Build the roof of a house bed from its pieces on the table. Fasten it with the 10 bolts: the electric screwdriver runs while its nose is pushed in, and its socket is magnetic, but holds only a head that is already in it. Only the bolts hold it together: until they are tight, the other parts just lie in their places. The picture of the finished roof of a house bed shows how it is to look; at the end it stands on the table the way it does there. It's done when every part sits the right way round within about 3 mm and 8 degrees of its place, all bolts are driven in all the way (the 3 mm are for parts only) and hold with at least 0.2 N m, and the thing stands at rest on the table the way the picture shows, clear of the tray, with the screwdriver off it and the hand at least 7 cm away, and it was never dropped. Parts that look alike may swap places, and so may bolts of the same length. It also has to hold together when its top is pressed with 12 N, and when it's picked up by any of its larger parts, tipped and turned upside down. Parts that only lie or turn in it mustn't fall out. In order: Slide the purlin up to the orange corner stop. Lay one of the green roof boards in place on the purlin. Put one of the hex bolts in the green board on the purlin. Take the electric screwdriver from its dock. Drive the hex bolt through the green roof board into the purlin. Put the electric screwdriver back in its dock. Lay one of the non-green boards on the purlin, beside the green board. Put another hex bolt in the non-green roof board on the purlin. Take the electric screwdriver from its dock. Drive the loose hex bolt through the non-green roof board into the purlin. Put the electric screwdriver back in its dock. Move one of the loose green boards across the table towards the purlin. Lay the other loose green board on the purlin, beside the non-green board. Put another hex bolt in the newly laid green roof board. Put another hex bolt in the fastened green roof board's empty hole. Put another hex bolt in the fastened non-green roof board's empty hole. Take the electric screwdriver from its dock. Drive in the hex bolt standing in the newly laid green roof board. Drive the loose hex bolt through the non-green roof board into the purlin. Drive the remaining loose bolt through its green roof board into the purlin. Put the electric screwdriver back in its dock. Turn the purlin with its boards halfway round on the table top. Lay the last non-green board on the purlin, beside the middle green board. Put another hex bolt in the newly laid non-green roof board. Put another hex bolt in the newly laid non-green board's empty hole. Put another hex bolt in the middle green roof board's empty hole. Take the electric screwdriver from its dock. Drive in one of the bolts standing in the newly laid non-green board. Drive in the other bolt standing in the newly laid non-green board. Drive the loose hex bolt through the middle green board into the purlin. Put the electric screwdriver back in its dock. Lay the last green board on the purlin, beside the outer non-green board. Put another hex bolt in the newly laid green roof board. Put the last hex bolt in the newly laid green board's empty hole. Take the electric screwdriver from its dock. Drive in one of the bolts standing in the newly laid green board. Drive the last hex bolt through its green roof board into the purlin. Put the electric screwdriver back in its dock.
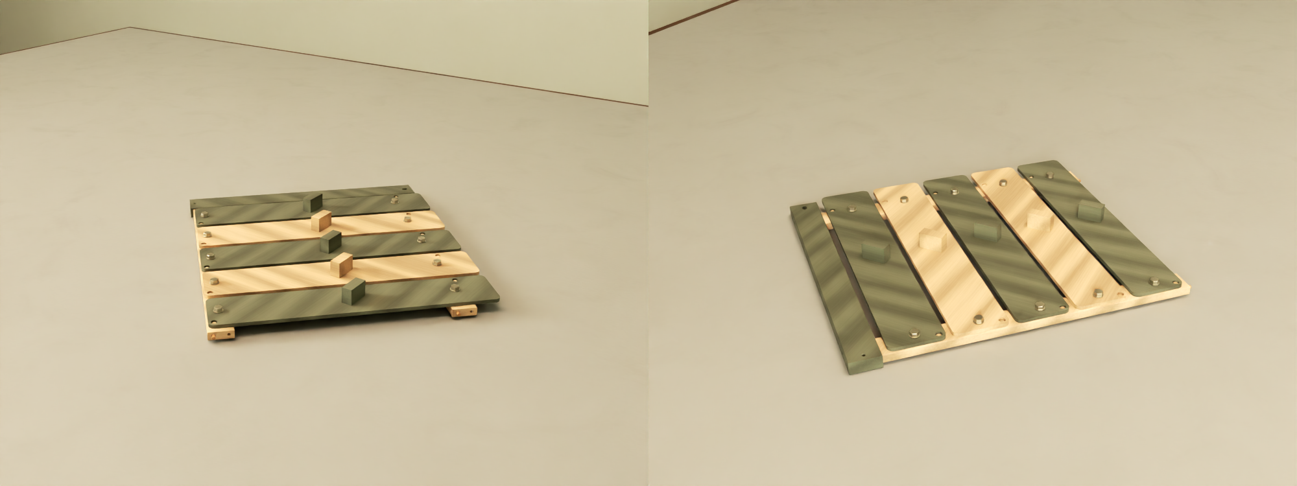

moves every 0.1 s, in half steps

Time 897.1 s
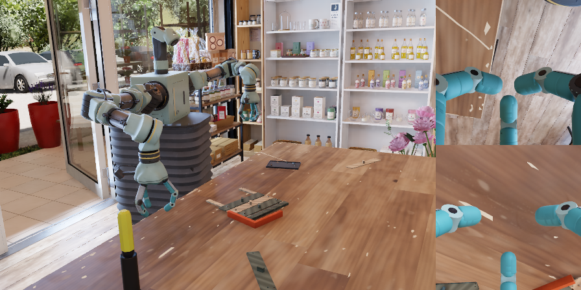C515 R448629534500600500545500589059t500462639i533519639m467519639e400559584 L539613773501600499402501479015t500515632i513492633m486492633e517551840

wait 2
B500500501
B502503509
B505509522
B509515537
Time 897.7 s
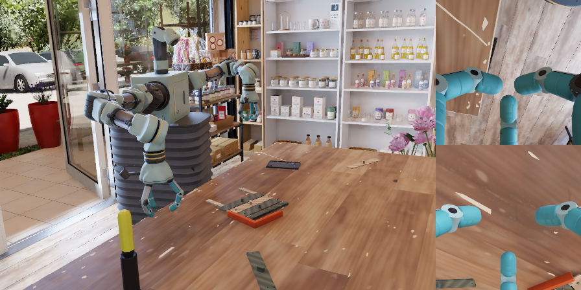C515 R455630535501600500543500590059t500462639i533519639m467519639e406559584 L538613777501600500403501476015t500515632i513492633m486492633e515551844

B512520549
B514524560
B515527568
B515529573
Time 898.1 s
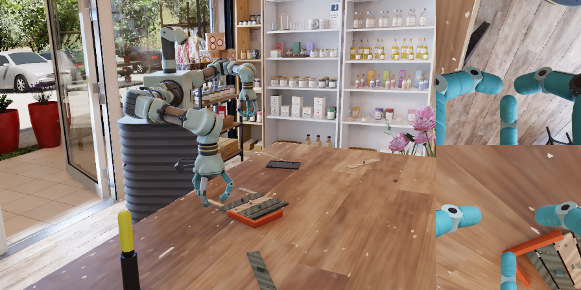C515 R490629548500600500529500596059t500462639i533519639m467519639e438559590 L537613799501600499407500462015t500515632i513492633m486492633e501552865

B516530574
B516529572
B515527567
B513524559
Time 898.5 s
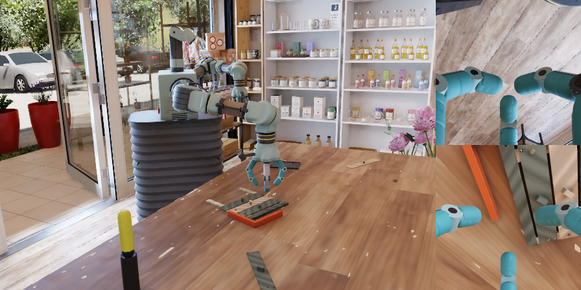C515 R540629579500600500506500600059t500462639i533519639m467519639e476559605 L527613835501600499419500441015t500515632i513492633m486492633e480551887

B510519549
B508514536
B505508521
B503503509
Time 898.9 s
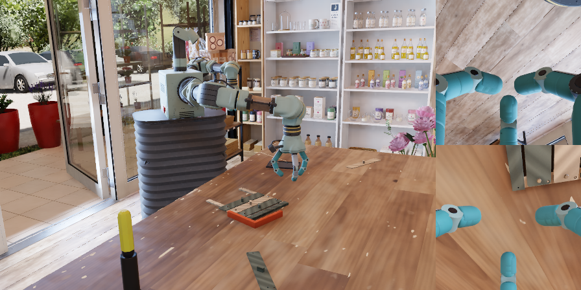C515 R560629597500600500495500600059t500462639i533519639m467519639e494559616 L519613850501600499426500433015t500515632i513492633m486492633e466551897

B505501511
B512502524
B519503540
B525504552
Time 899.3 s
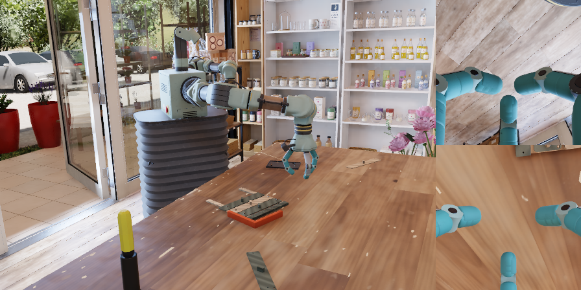C515 R575630607501600500488500599059t500462639i533519639m467519639e508559622 L516612856501600500431501428015t500515632i513492633m486492633e461551900

B530506562
B534507569
B536507573
B535507574
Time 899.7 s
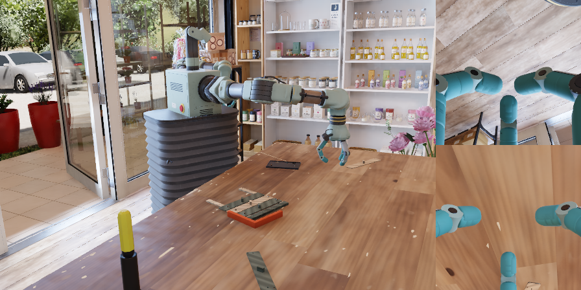C515 R615629643500600500468500595059t500462639i533519639m467519639e545559643 L507613875501600500447500415015t500515632i513492633m486492633e444552906

B534507571
B531506565
B527505556
B522504545
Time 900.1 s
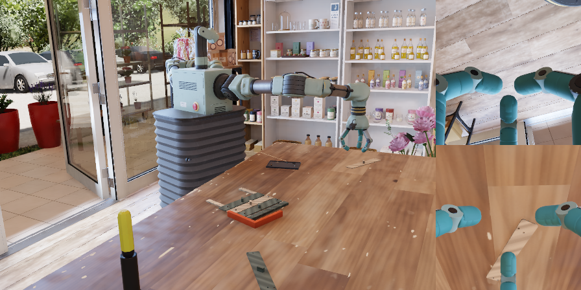C515 R643629679500600500452500588059t500462639i533519639m467519639e577559670 L496613889501600500462500407015t500515632i513492633m486492633e427552909

B516503531
R495496497500500500500 B508502516
hold
hold
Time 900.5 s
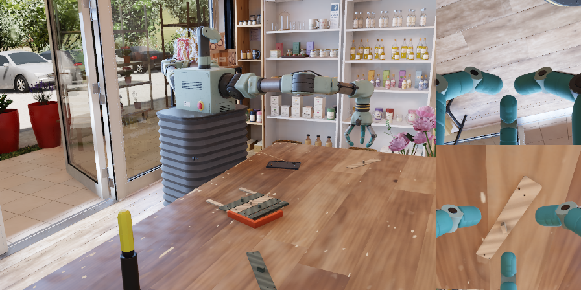C515 R653629698500600500445500584059t500462639i533519639m467519639e586559680 L491613895501600500470500405015t500515632i513492633m486492633e421551910

hold
R501500503
hold
hold
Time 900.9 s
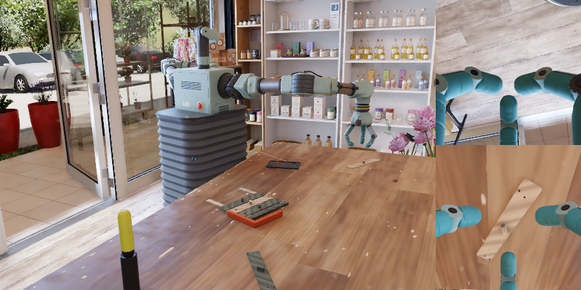C515 R653630697500600500445500584059t500462639i533519639m467519639e586559680 L491613895501600500470501405015t500515632i513492633m486492633e422551910

hold
hold
hold
hold
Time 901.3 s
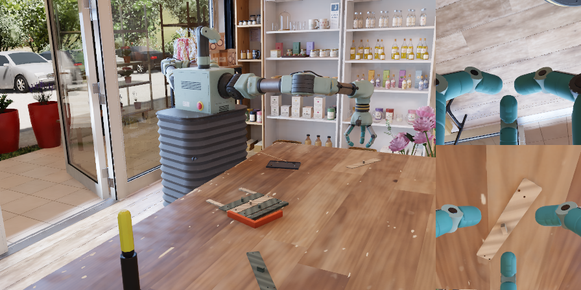C515 R653629697500600500446500584059t500462639i533519639m467519639e586559680 L491613894501600500470501405015t500515632i513492633m486492633e422551910

hold
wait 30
Rt500502499i499499499m501499499
R498502504500506500500
R502506508500514500500t500503497i496498495m503498495
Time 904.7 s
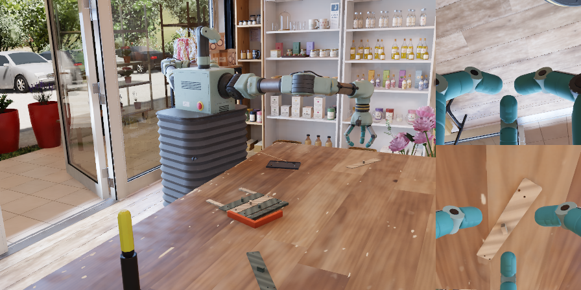C515 R653630697500600500446500584057t500464639i532518638m468518639e586560680 L491613895501600500470501405015t500515632i513492633m486492633e422551910

R508516518500528500500t500504496i499500500m501500500
R514526525500542500500t500504499i495497499m505497499
R520536531500556500500t500508497i489494496m511494496
R522542535500562500500t500508497i487492494m513492494
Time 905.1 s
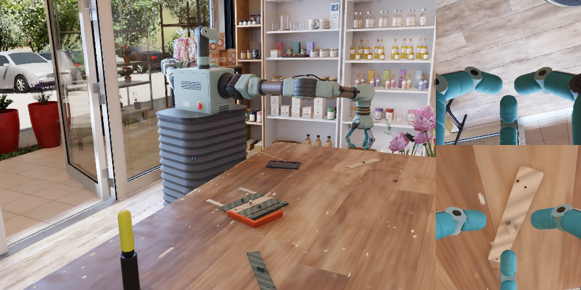C515 R656635701500600500469500595045t500469636i526515636m474515636e589564683 L491613895501600500470501405015t500515632i513492633m486492633e422551910

R524544536500564500500t500510495i486492492m514492492
R524546536498562499500t500510493i488493490m512493490
R520548531499554497500t500510494i490494492m510494492
R514552525501542498500t500512496i490494495m510494495
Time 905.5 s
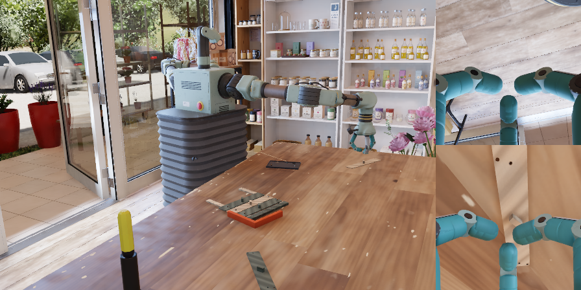C515 R661644708500600500508500600012t500482628i510506625m489506625e594573690 L491613895501600500470501405015t500515632i513492633m486492633e422551910

R507550513500526500500t500507499i495497500m505497500
R501546507500514500500t500505500i497498501m503498501
R499534502t500492506i510506508m491506507
R497524501
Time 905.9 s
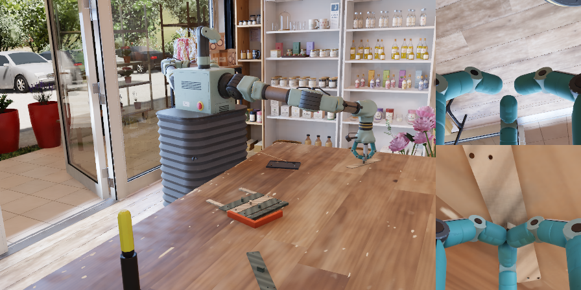C515 R662653710500600500521500598004t500488628i508504627m492504627e596578693 L491613895501600500470501405015t500515632i513492633m486492633e422551910

R498512499t500493504
Rm494504504
Rm493504506
Rm492504506
Rm491505507
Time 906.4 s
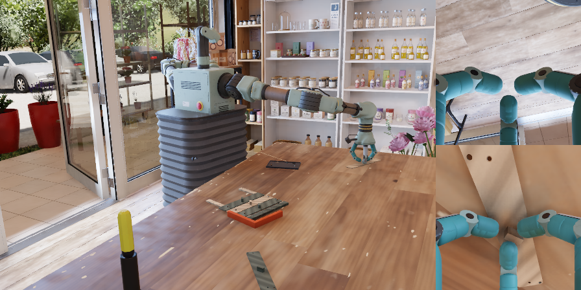C515 R662655710500600500521500598018t500481632i517509632m488507628e596579693 L490613895501600500470501405015t500515632i513492633m486492633e422551910

Rm490506508
Rm489506509
Rm488507509
Rm487507510
Rm486507510
Rm490505507
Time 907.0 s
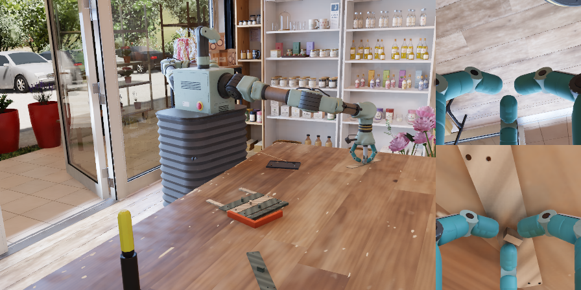C515 R662655710500600500521500598024t500481632i517509632m481511635e596579693 L490613895501600500470501405015t500515632i513492633m486492633e422551910

Rm501499499
Rm502499498
Rm503498498
Rm503498498
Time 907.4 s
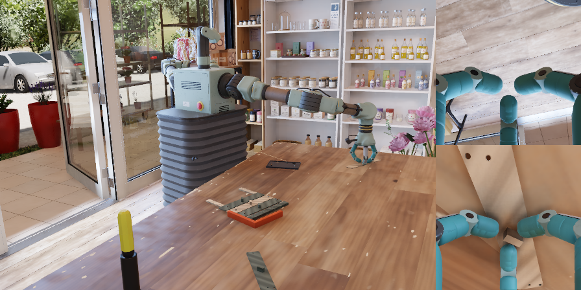C515 R662656710500600500521500598024t500481632i517509632m481511634e596579693 L491613895501600500470501405015t500515632i513492633m486492633e422551910

hold
Rm502499499
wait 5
R497498501
R499500502
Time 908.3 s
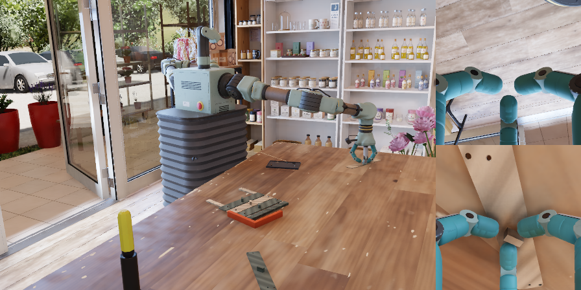C515 R662656710500600500521500598022t500481632i517509632m483510633e596579693 L491613895501600500470501405015t500515632i513492633m486492633e422551910

hold
R499500502
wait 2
R497498501t500502500i498499500m502499500
Rt500505500i496498500m505497500
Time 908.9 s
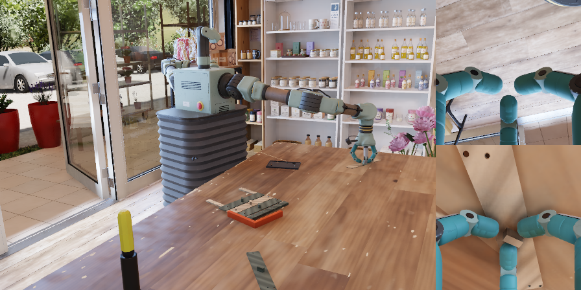C515 R663656710500600500521500598022t500481632i517509632m484509633e597580694 L491613895501600500470501405015t500515632i513492633m486492633e422551910

Ri496498500
R496498500t500504500i496498500m504498500
Rt500504500i496498500m504498500
Rt500504500i496498500m504498500
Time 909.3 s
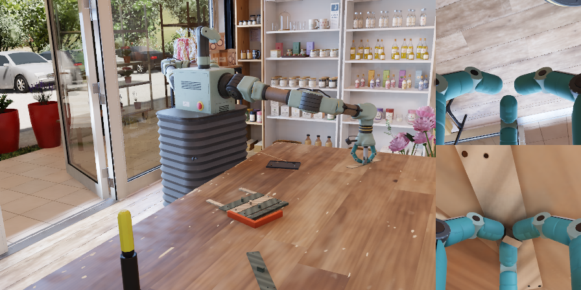C515 R662656711500600500521500598010t500487632i512506632m489506633e597580694 L491613895501600500470501405015t500515632i513492633m486492633e422551910

Rt500504500i496498500m500500501
Rt500500499i499500499m501499499
Rt500500499i498499498m502499498
hold
hold
hold
Ri498500499
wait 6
R498494499
R498488499
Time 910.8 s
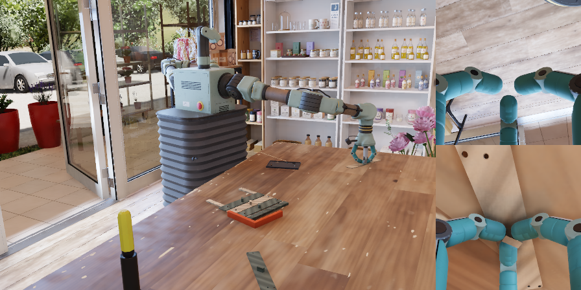C515 R662656711500600500521500598008t500488632i511506632m489506632e596580694 L491613895501600500470501405015t500515632i513492633m486492633e422551910

R497478501
R497466501
R495456504500498500500
R493450505
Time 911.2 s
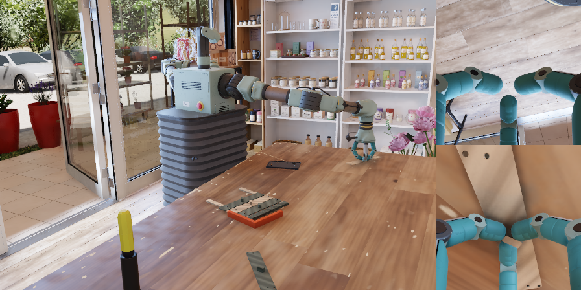C515 R662651711500600500520500598008t500488632i511506632m489506632e596578693 L491613895501600500470501405015t500515632i513492633m486492633e422551910

R486452518500492500500
R479458532500484500500
R466468552500474500500
R453476570500466500500
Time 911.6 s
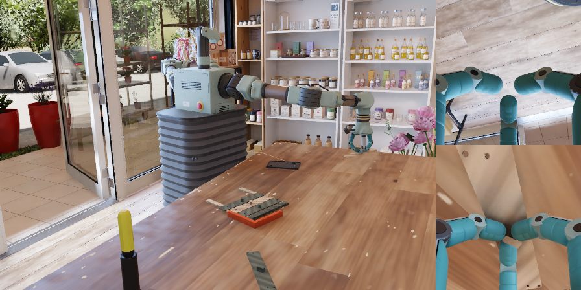C515 R660644715500600500514500599008t500488632i511506632m489506632e595574690 L491613895501600500470501405015t500515632i513492633m486492633e422551910

R444484584500460500500
R441486589500456500500
R441488593502456501500
R444486597502456501500
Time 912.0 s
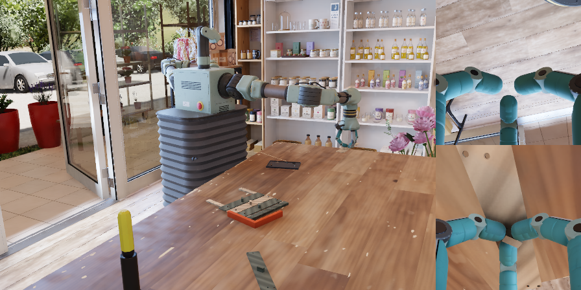C515 R649641733500600499484501599008t500488632i511506632m489506632e594573690 L491613895501600500470501405015t500515632i513492633m486492633e422551910

R445488595502456501500
R444488592500454500500
R442488592500456500500
R442488592500456500500
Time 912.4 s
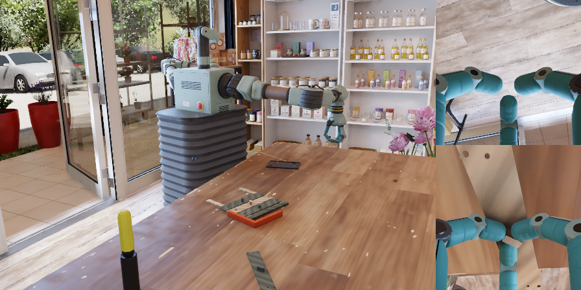C515 R640640748500600500459501591008t500488632i511506632m489506632e597576694 L491613895501600500470501405015t500515632i513492633m486492633e422551910

R446488584501460503500
R452490574501464503500
R464492555502474501500
R477494535500482500500
